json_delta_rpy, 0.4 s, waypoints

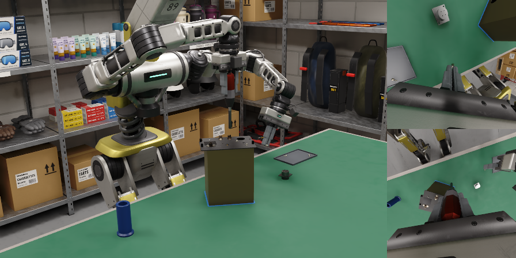R 345 116 1087, 0 0 -100, 8 100 0, 33. L 344 304 855, -2 -49 -87, -39 -80 46, 2. Base. Camera 1398 -947 1420, -73 62 -30, 66 75 -4

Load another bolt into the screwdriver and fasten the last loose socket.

{"right": {"position": {"x": -2.0, "y": 3.4, "z": 0.4}, "rotation": {"roll": 0.1, "pitch": 0.1, "yaw": 0.0}, "grip": 0.21}, "left": {"position": {"x": -3.0, "y": -74.3, "z": 32.5}, "rotation": {"roll": -19.1, "pitch": -25.4, "yaw": -22.8}, "grip": 0.00}, "base": {"forward": -0.1, "left": 0.0, "turn_left": 0.0}}
